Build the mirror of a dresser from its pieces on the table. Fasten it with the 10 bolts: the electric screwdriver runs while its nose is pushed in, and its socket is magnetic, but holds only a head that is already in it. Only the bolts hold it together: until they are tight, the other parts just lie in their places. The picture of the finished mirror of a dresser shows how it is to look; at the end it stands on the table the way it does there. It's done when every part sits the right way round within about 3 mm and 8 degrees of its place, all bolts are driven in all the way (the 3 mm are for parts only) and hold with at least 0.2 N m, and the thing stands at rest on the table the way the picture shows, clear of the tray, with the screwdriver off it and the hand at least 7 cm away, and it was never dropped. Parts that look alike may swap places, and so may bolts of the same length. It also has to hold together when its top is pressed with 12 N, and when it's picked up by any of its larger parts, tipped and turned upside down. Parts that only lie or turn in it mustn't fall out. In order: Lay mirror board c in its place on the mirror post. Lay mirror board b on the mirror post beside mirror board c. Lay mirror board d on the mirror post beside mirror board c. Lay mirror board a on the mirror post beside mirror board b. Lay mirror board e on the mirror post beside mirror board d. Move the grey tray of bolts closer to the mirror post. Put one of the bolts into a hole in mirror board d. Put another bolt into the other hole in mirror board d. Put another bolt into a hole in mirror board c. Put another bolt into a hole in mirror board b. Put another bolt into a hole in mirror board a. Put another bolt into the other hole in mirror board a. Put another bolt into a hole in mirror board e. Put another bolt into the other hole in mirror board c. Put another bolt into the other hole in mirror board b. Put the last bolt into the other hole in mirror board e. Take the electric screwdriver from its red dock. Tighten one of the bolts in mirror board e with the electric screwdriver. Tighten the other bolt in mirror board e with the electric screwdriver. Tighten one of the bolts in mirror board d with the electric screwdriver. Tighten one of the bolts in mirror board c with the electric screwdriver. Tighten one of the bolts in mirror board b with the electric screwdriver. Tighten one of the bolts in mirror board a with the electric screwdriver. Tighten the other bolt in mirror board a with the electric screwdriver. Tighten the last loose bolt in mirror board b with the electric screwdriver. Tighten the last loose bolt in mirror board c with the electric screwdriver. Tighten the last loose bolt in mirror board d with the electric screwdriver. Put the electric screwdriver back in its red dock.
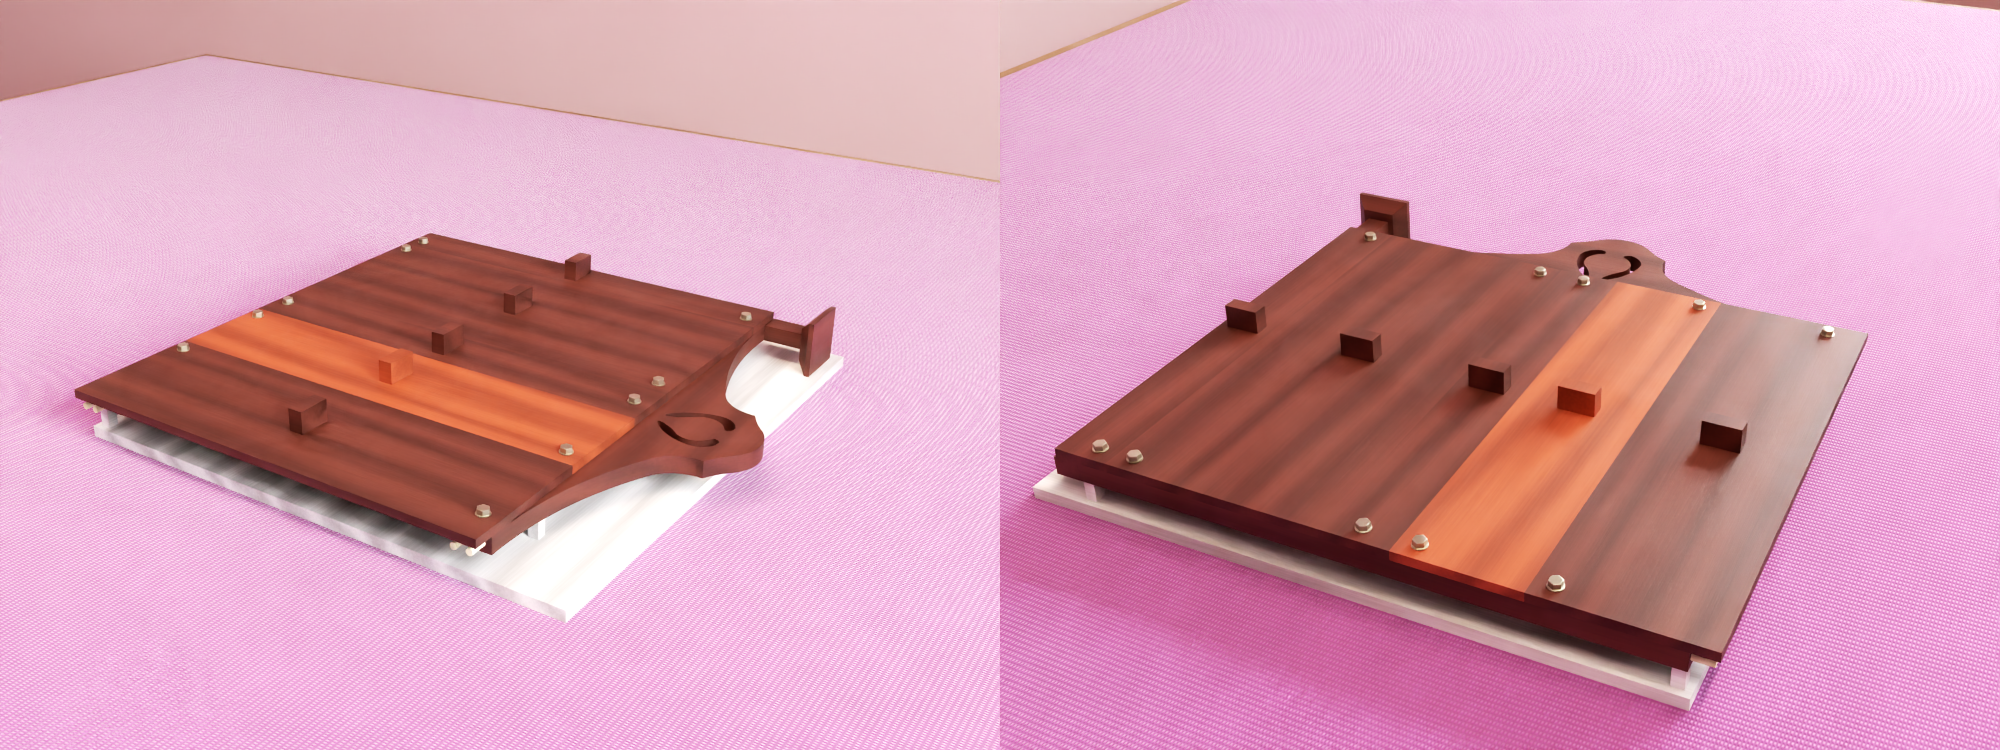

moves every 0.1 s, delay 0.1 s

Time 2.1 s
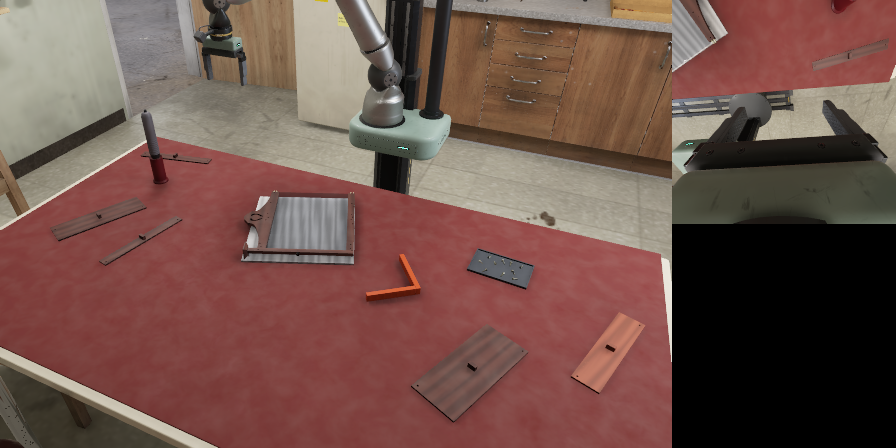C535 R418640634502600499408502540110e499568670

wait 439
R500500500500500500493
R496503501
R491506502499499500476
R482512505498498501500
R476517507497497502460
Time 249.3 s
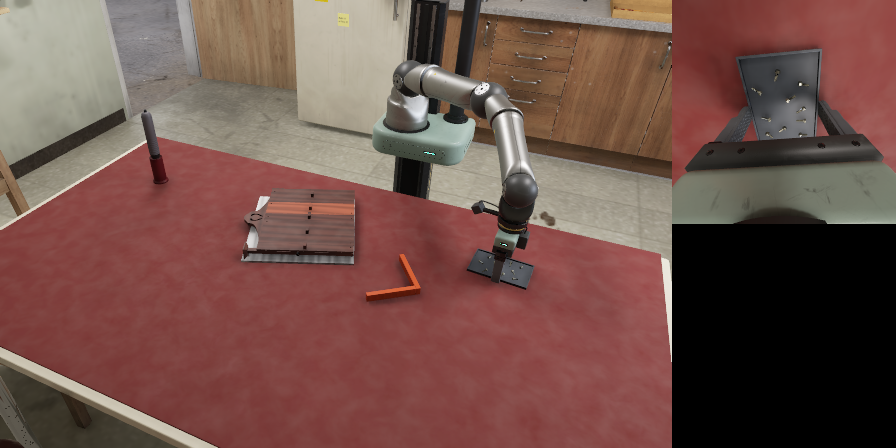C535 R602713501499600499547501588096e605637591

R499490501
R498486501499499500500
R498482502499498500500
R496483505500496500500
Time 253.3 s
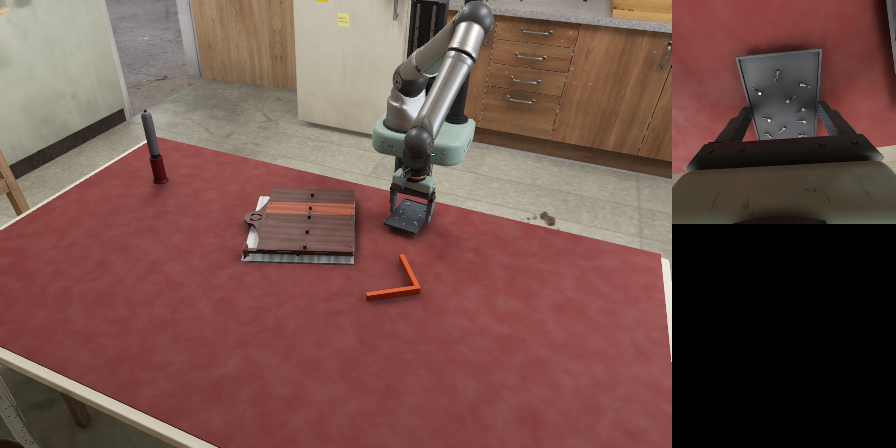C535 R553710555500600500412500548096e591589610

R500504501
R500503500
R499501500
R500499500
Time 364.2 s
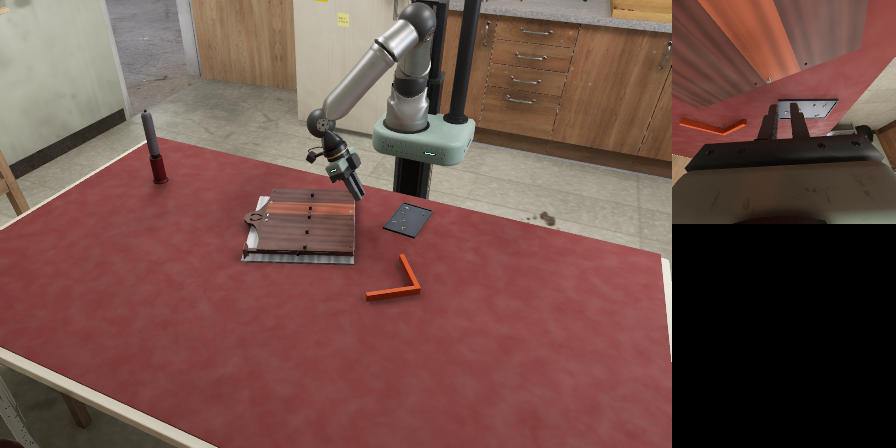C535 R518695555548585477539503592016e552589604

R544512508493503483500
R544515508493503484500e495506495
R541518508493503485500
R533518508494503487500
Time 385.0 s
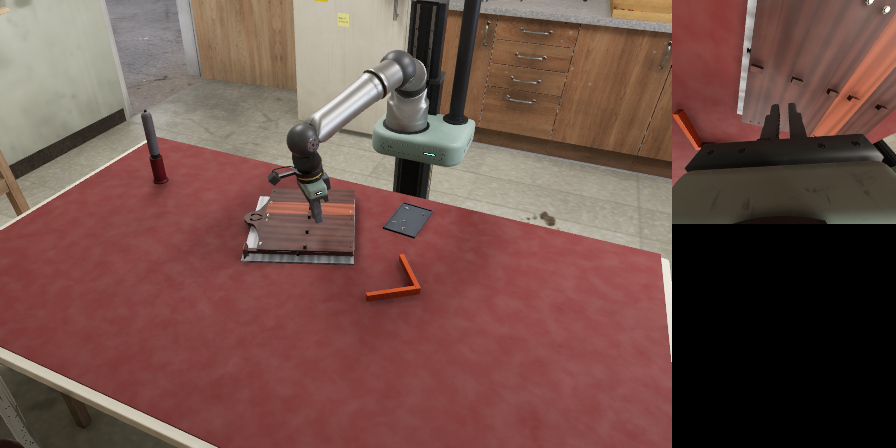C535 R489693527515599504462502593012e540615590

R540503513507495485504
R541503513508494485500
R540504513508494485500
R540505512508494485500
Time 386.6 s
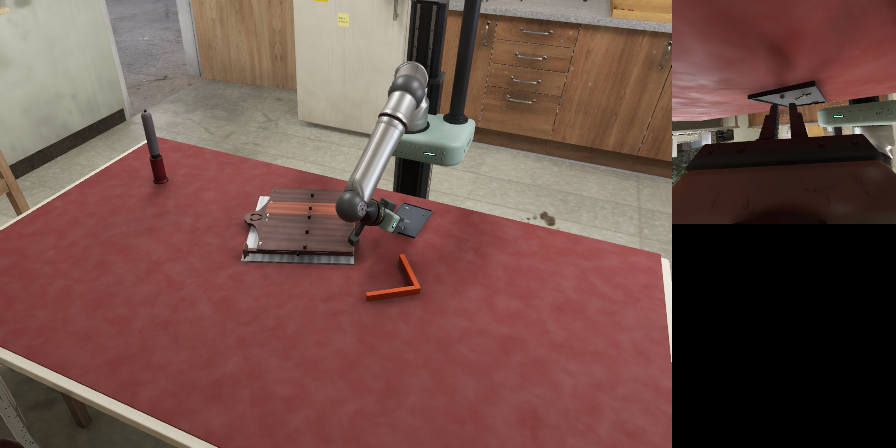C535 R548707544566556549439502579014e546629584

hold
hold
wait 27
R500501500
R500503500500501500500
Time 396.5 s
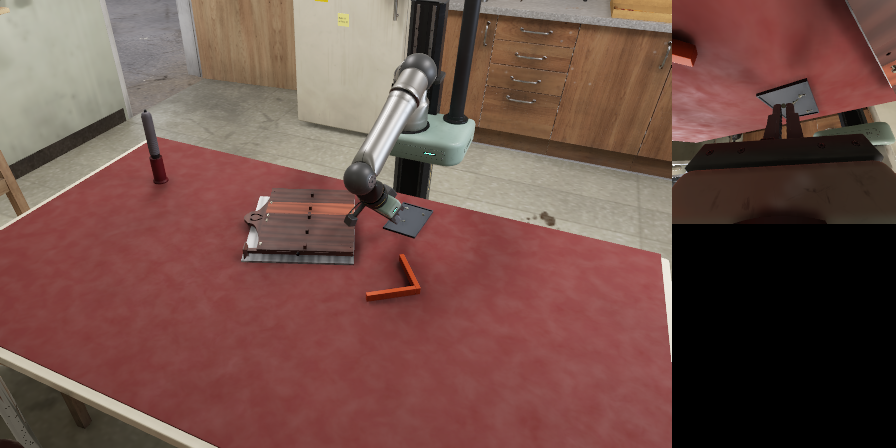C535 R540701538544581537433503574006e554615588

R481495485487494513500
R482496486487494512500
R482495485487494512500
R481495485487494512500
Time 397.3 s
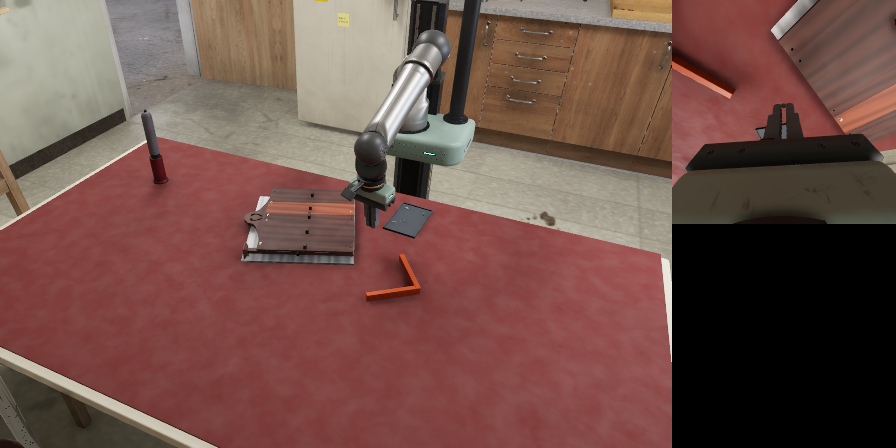C535 R523696525505600505418501558006e562602594

R482501487485494510500
R482503486485494510500
R484506487487494508500
R487508490489495506500
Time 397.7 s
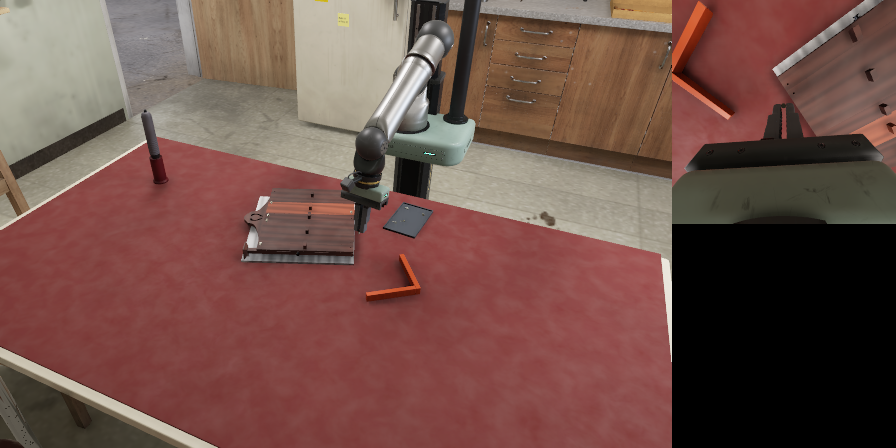C535 R515697519490598482413500550006e564598597

R491511494492497504500
R495512496495499503500
R498510498
R500507499
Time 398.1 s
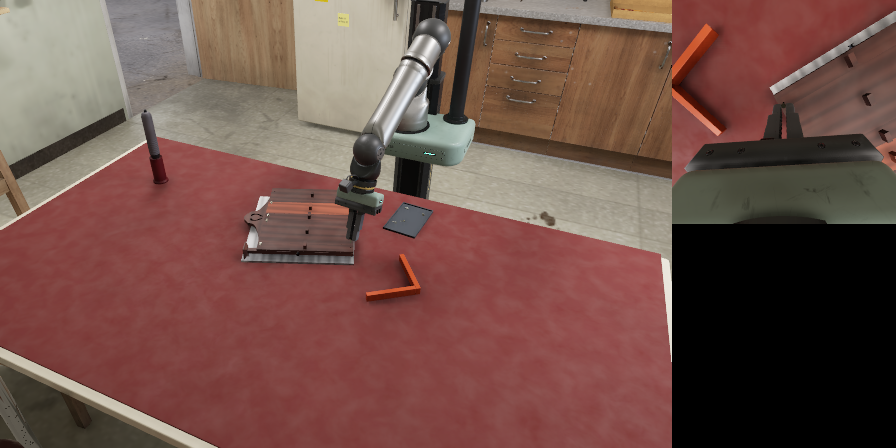C535 R510701516484594470411500545006e562597597

R500504500
hold
R500500500500499500500
hold
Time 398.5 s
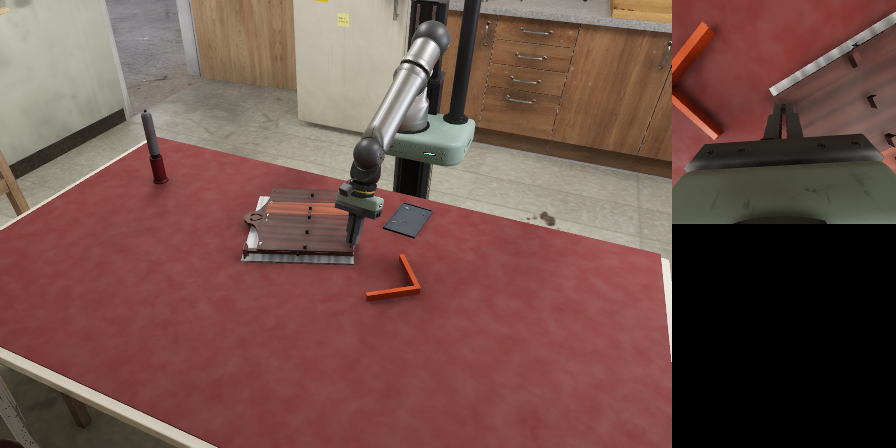C535 R510703516484594469411500545006e561598597

hold
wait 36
R500501500
R500502500499500500500
R500502500
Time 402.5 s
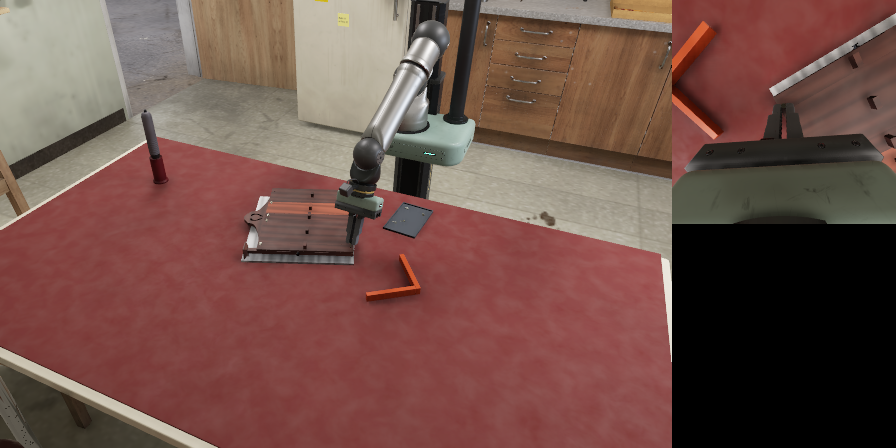C535 R510703515484594469410500544006e561598597

R500502500
R500502500
R500502500
hold
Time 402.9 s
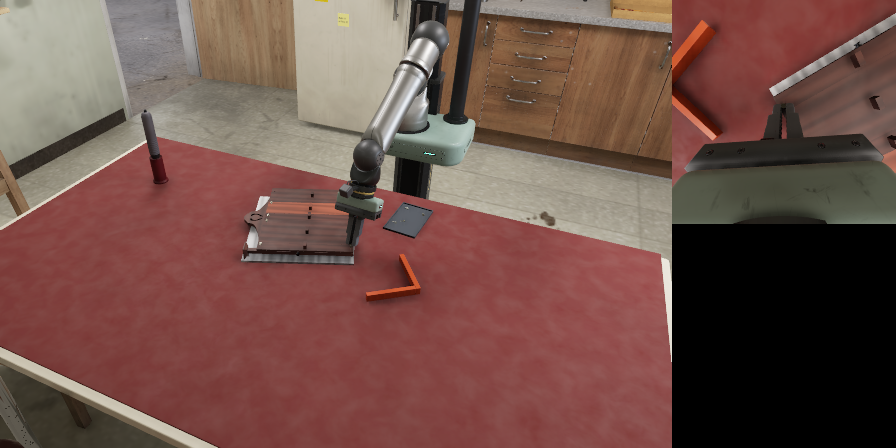C535 R510704515484594468410500545006e561598597

hold
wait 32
R500500500500500500515
R500500500500500500505
hold
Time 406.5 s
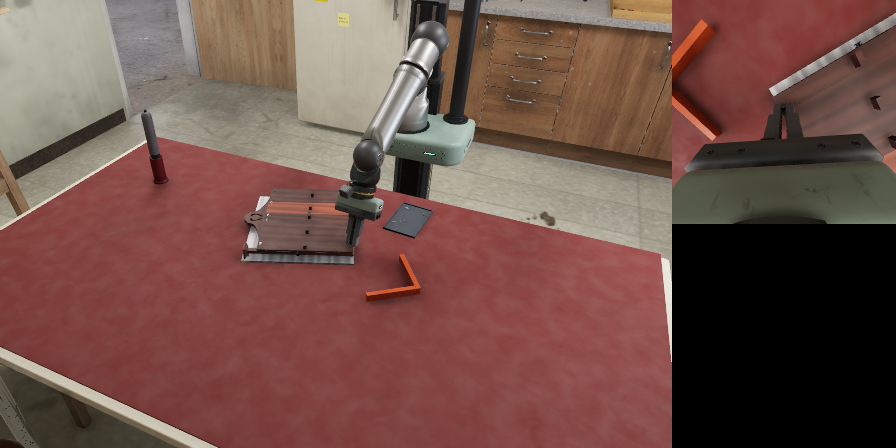C535 R510705515484594468410500544015e560598597

hold
R500498500
R500495500
R501492502501500499500
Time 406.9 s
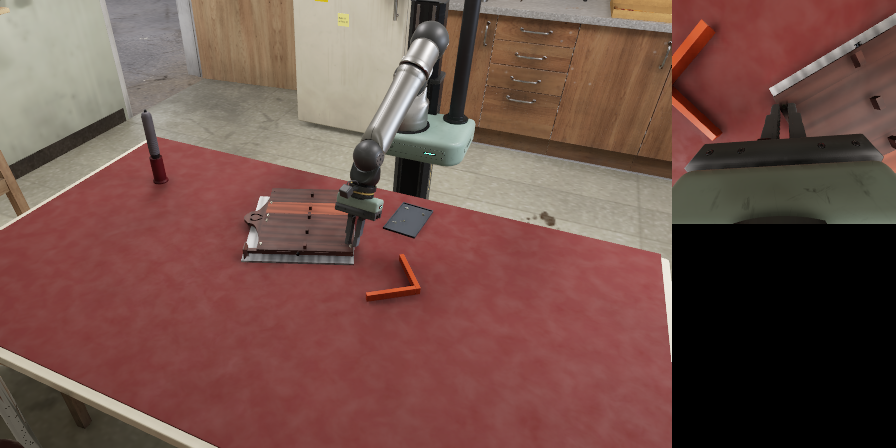C535 R510704515484594468410500544011e561598597

R503489504502498499500e503495503
R505488507504495498500
R508488511507493497500
R510490514510491496500
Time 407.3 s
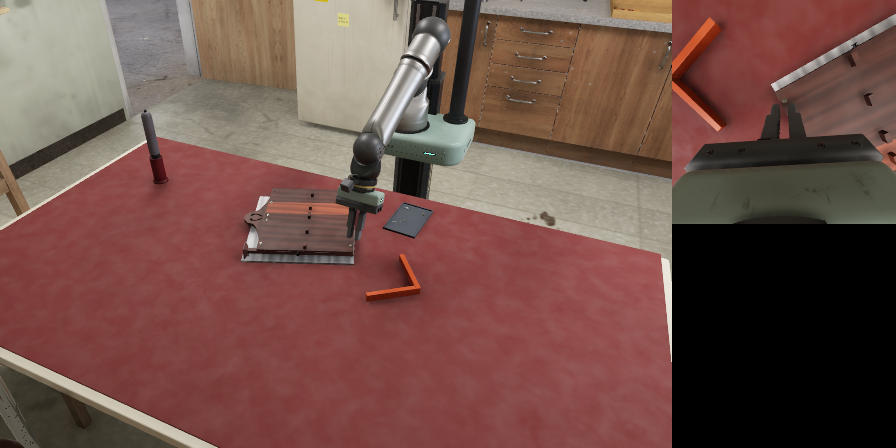C535 R511700517486594470409500542011e561596598

R513492517511489496500
R513494518512488496500
R513495519513488496500
R513497519513488497505
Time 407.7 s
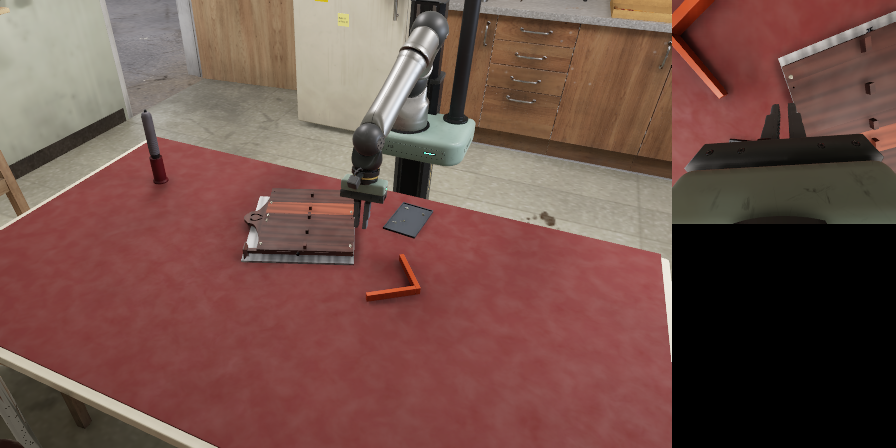C535 R517696525497599486403501526011e560593600

R513498519513488498500
R513499518513488498500
R514501518513489499497
R514502518513489500500
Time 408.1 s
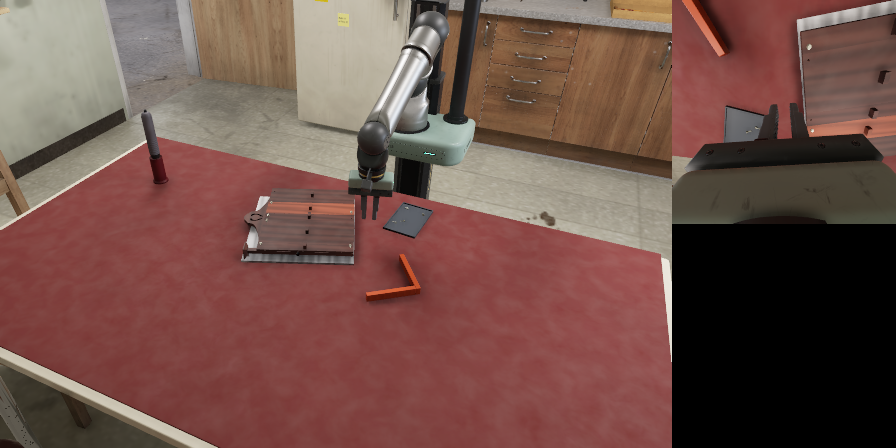C535 R523695534502600505400501507016e561593600

R515503518513488500500e512507495
R514503518513488501500
R514502518513488501500
R514501517513488502500
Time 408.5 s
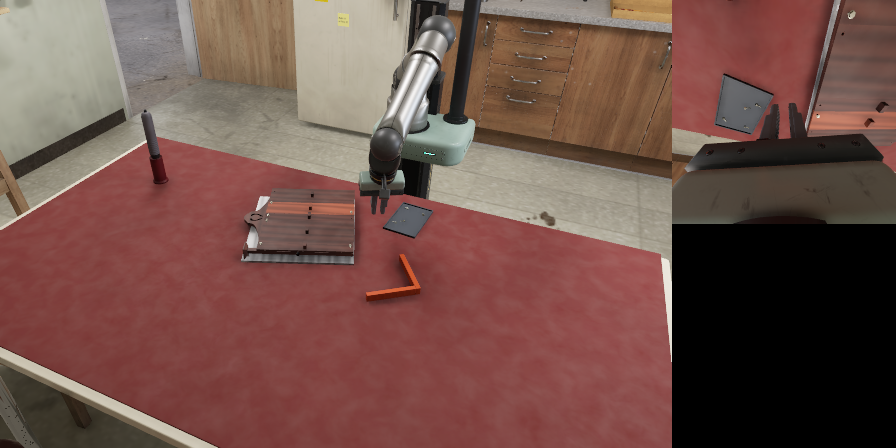C535 R530696542499597525401501490013e566596598

R514502517513488503500
R514502517513488503500
R513503517512488504500
R514503517512488504500
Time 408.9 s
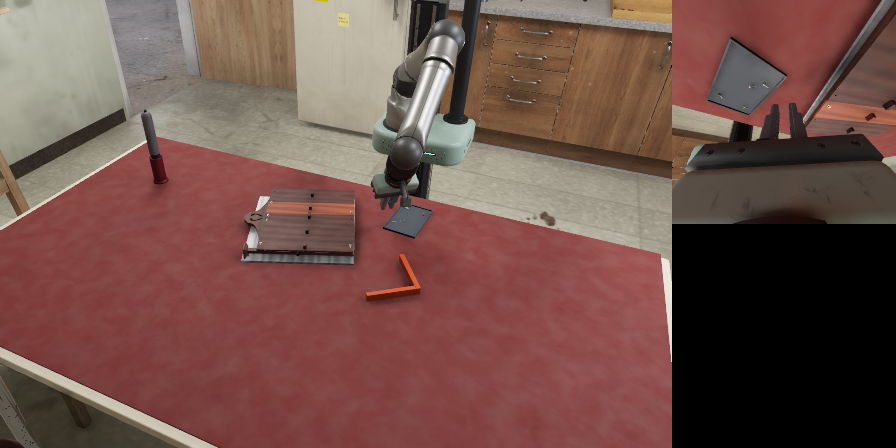C535 R536696550489590542404502471013e571598597

R514504518512488505500
R514505518512488506500
R515506518512488506500
R515508518511488506500
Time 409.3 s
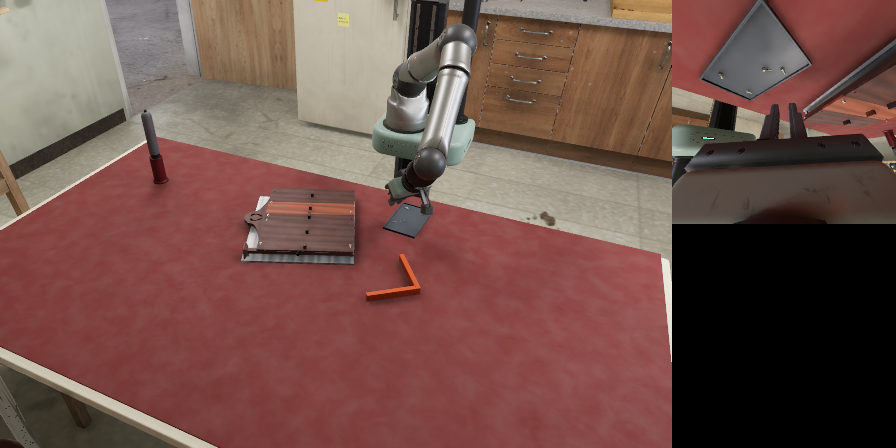C535 R542698559473580554411502454013e580601597

R515509518511488507500
R514510516510489508500e528513502
R513511514509489507500
R512511513508491506500
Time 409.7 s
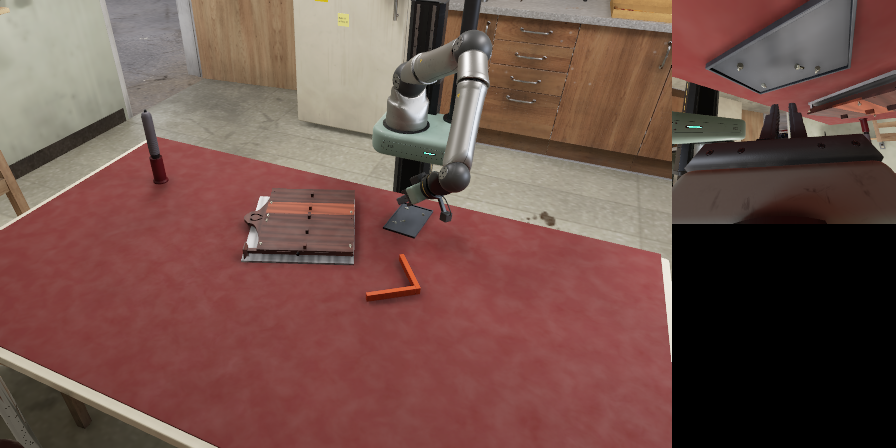C535 R548702567455566560421502439013e591605598

R509511510506493505500
R506510506503495503500
R503508502501498502500
R500505500
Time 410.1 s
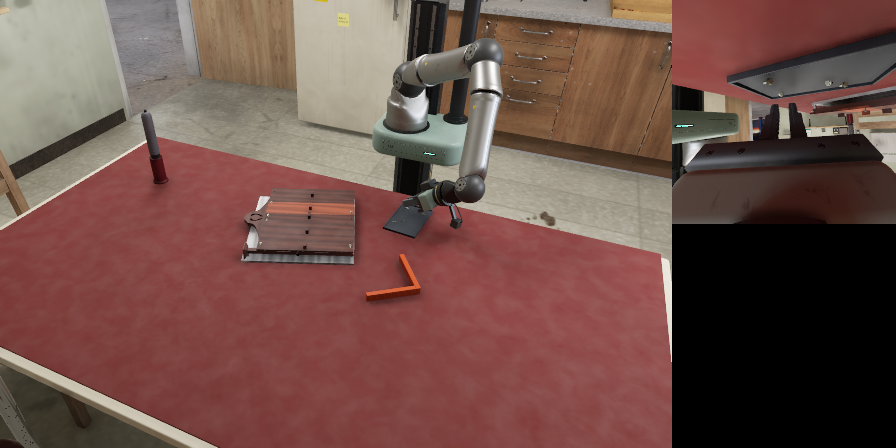C535 R552707571444557560428503430013e599610598

hold
hold
R500500500
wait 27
R500501500
R500503500
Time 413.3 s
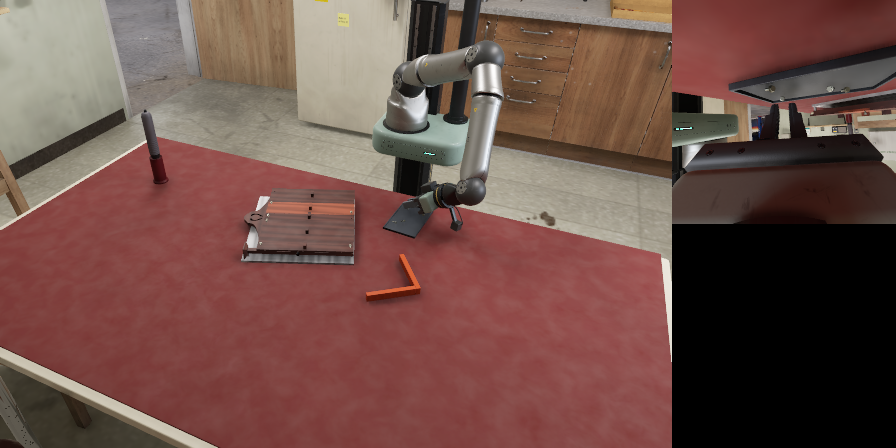C535 R552708571443556560428502430013e599611597

R500504501
R500505501
R500504500
R500503500
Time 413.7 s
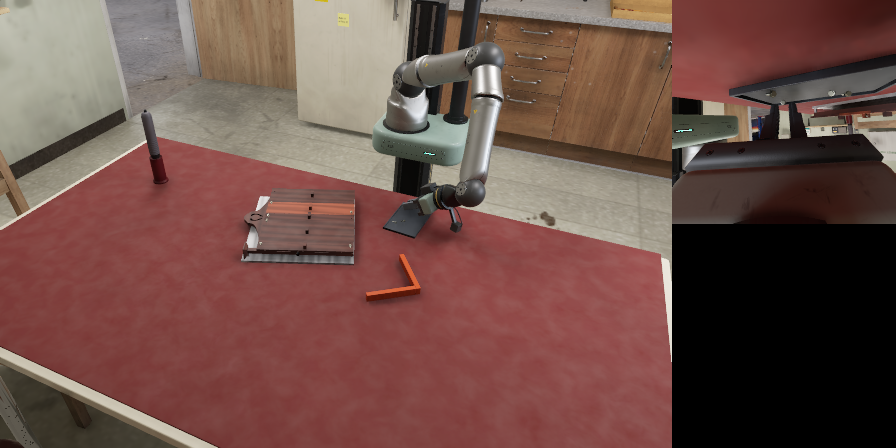C535 R552710571443556560428502430013e599612597

hold
R500501500501500499500
R500500500
R500500500500500500500
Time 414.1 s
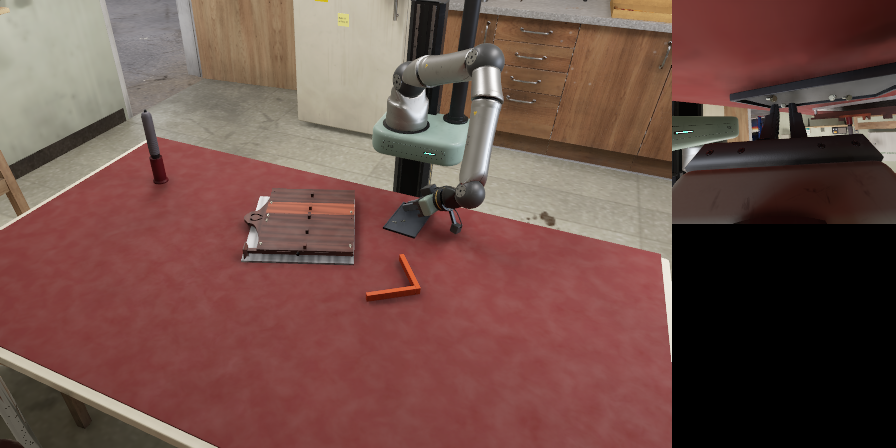C535 R552710571444556560428503430013e599613597

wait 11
R500500500500500500487
hold
hold
hold
hold
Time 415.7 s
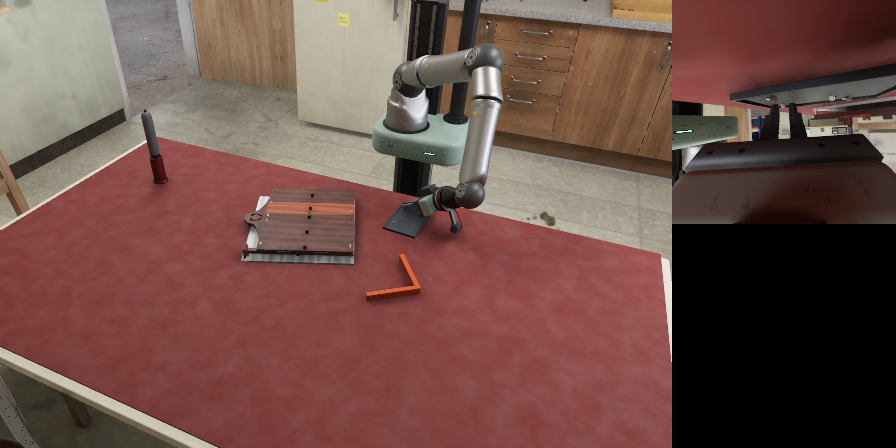C535 R552710571444556560428503430013e599613597

hold
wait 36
R500499500
R500497500499500499500
R499494501497500497500
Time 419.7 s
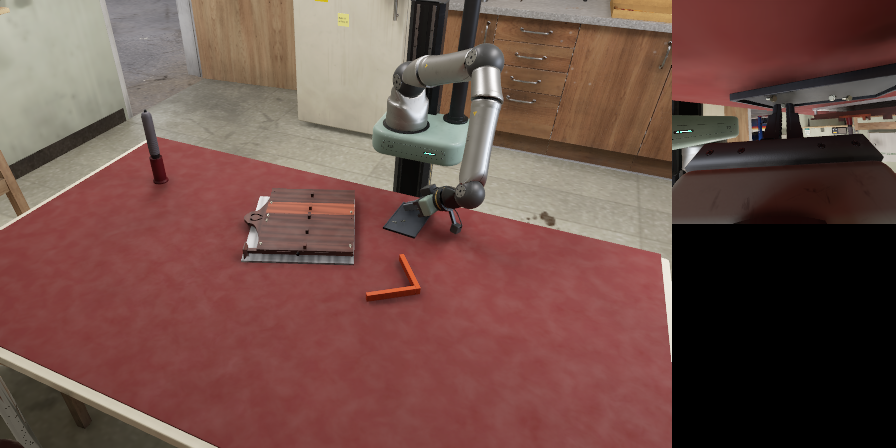C535 R552710571444556560428503430006e599612597

R496490501494500494500
R493487500492499492500
R489486500490497490500
R485487499489496489500
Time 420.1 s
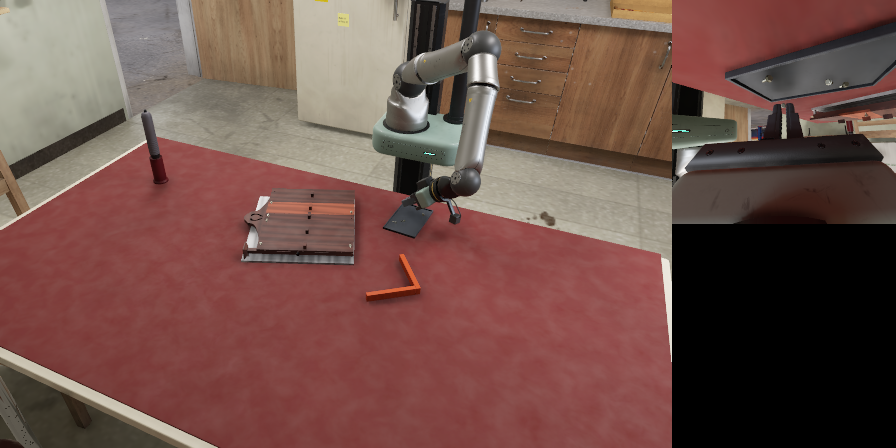C535 R551706572448566555429503430006e596603600

R482488499488496488500
R481490499488495487500
R480491500488494487500
R480492500488495487500e473473520
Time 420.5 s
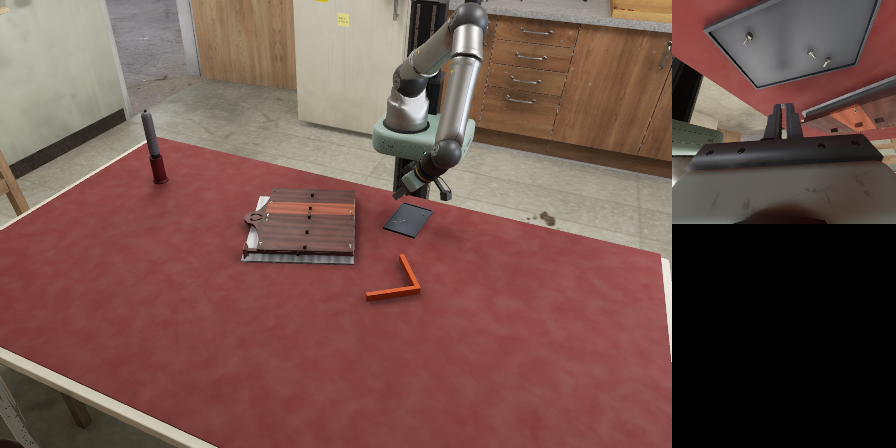C535 R543701571459583538434502424006e585588609

R479494500489495486500
R478496500489495486500
R478496500489495486500
R479495500489494486500
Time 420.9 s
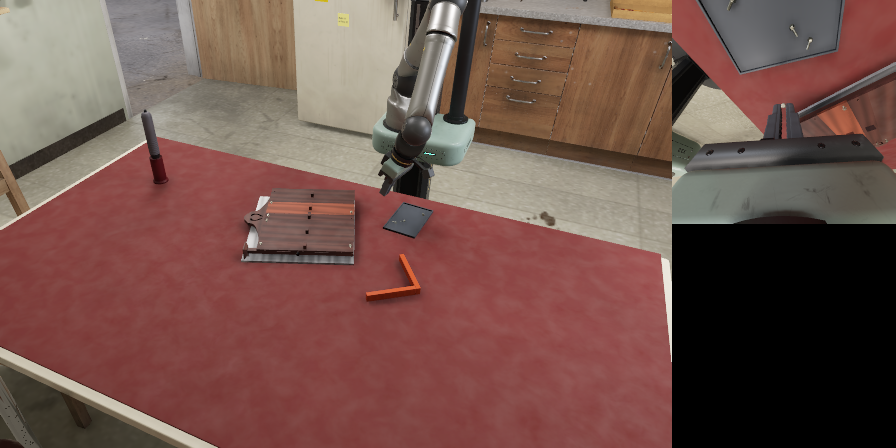C535 R533699572475595519441501419006e572577617

R479495499490494486500
R479495499490495485500
R479497500490495485500
R479499500491495485500
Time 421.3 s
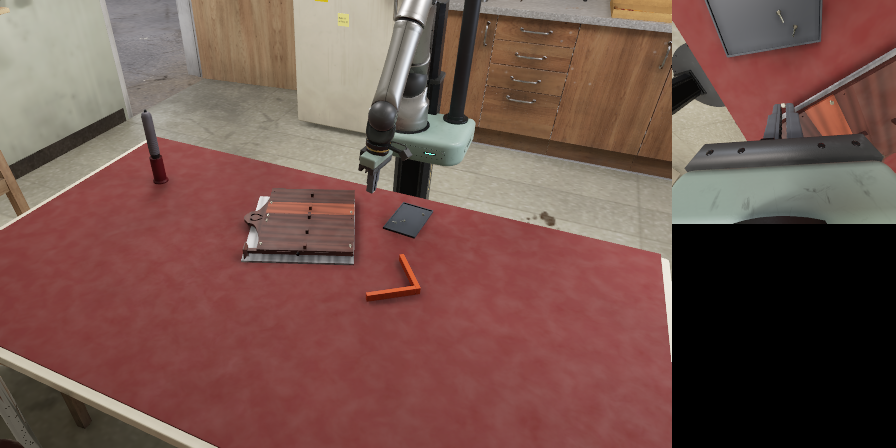C535 R524697571496600502448500414006e554572625

R478501500491494485500
R479503499492494485500
R482506499493495487500
R487509499494496490500
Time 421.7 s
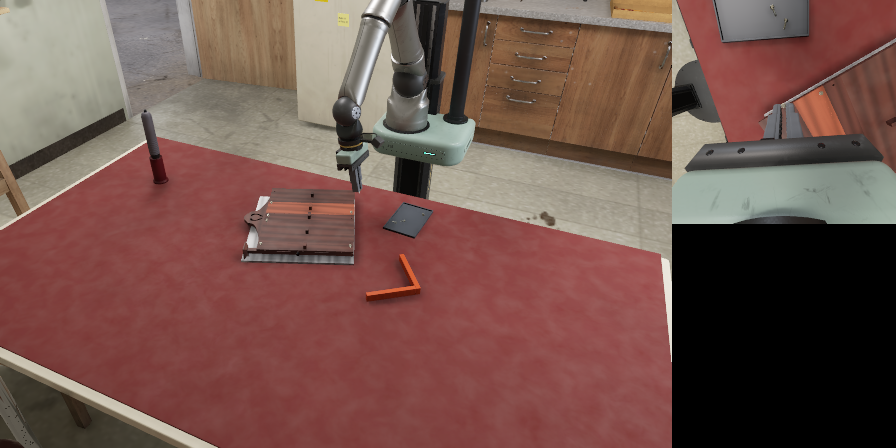C535 R514697571519598489456498410006e536573630

R492512499496498493500
R496513500498499496500
R498510500
R499506500
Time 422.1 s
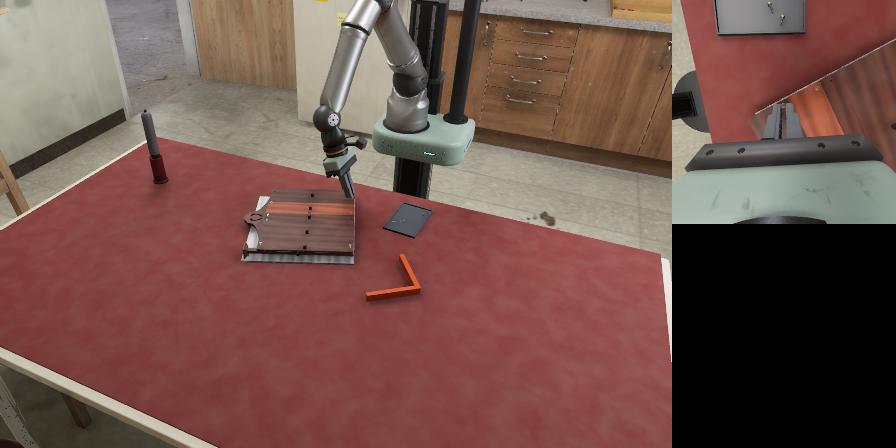C535 R511702571531594484459497409006e525577629

hold
hold
hold
hold
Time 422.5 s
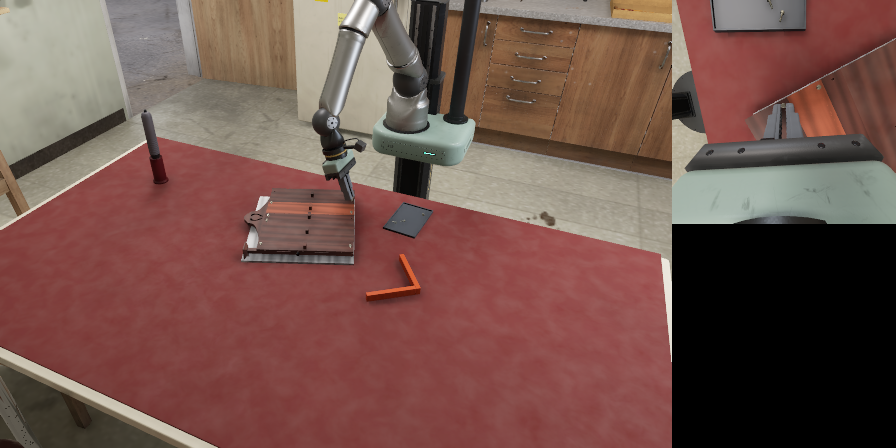C535 R510703571531594483459497409006e524578629

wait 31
R500500500501500500500
R500501499502500500500
R500502499
R500503500
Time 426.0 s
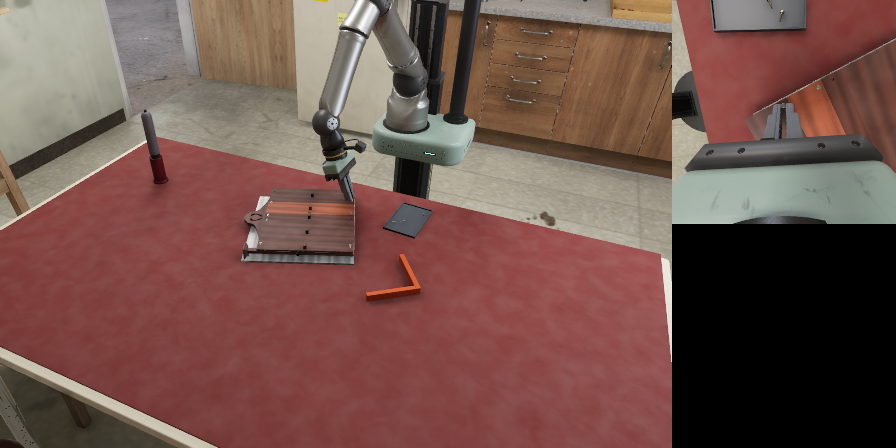C535 R510703571531594485459499409006e525579628

hold
R500502500e503501497
R500502500
hold
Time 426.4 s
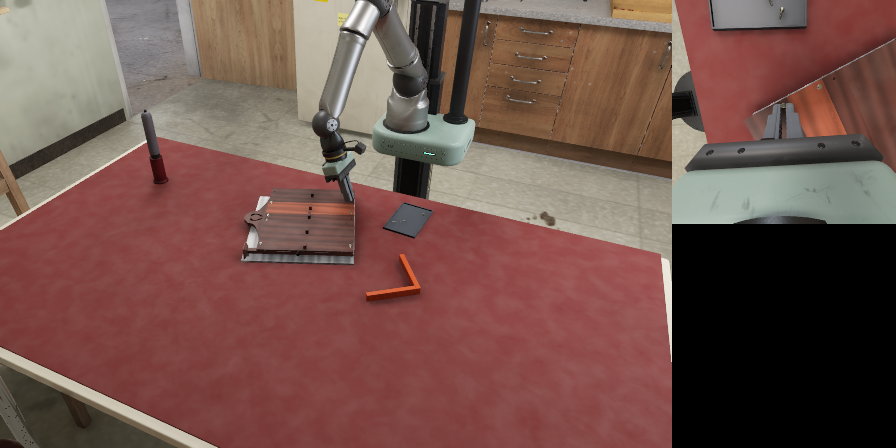C535 R510704571531594485459499409006e525579627

hold
hold
hold
hold
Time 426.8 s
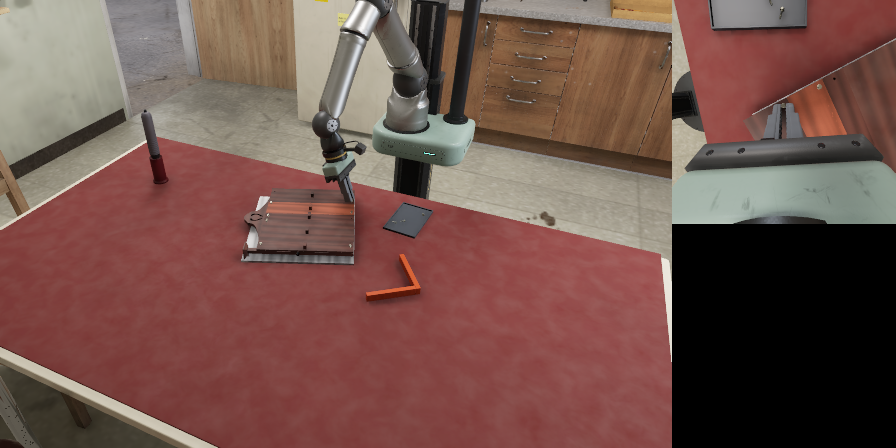C535 R510705571531594485459499409006e525579627

hold
hold
hold
hold
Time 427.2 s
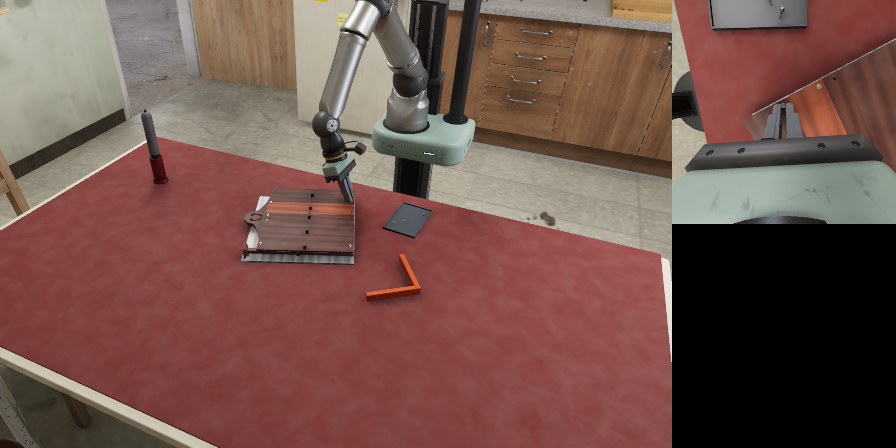C535 R510705571531594485459499409006e525579627

hold
hold
hold
hold
hold
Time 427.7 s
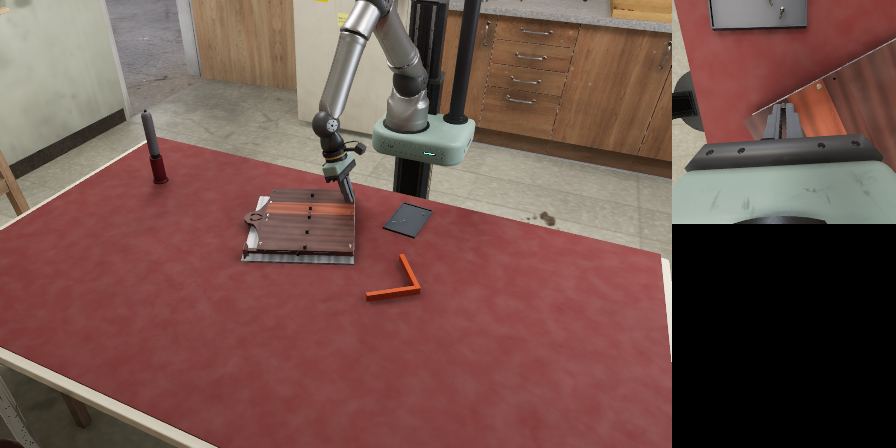C535 R510705571531594485459499409006e525579627

hold
hold
hold
hold
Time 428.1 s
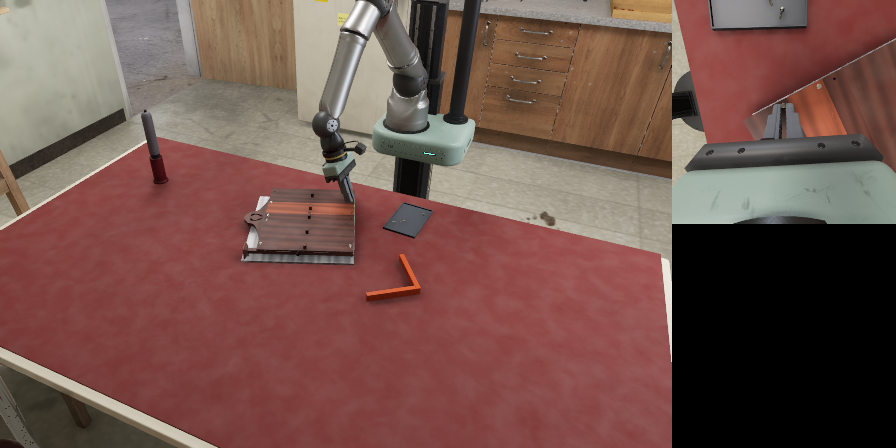C535 R510705571531594485459499409006e525579627

hold
hold
hold
hold
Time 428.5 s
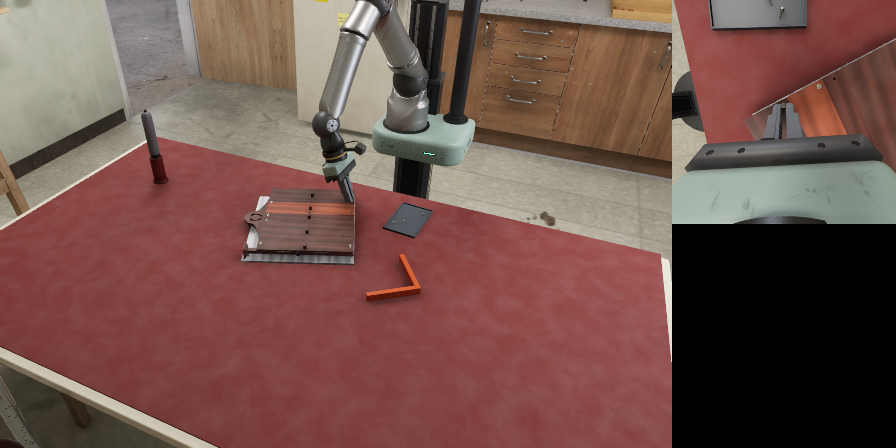C535 R510705571531594485459499409006e525579627

hold
hold
hold
hold
